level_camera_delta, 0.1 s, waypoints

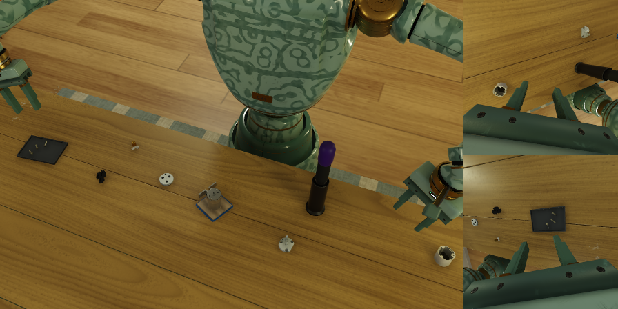R -543 856 893, 27 94 -19, -95 30 12, 50. L 359 844 545, -24 97 10, -61 -23 76, 50. Base. Camera 989, -1 76 65, 100 1 0

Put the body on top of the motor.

R504525491509495514500 L538531489494508490500 B500500500
